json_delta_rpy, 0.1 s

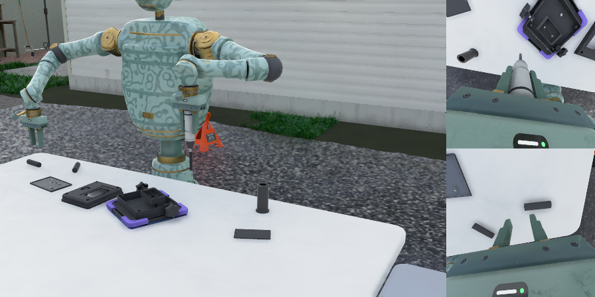R 329 -470 114, -1 0 -100, 0 -100 0, 38. L 350 343 285, 0 0 -100, 0 -100 0, 34. Base. Camera 1780 1328 742, -82 -49 -29, -51 86 -1

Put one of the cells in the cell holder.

{"right": {"position": {"x": -2.3, "y": -14.9, "z": -7.2}, "rotation": {"roll": 0.2, "pitch": 0.1, "yaw": -2.0}}, "left": {"grip": 0.00}}
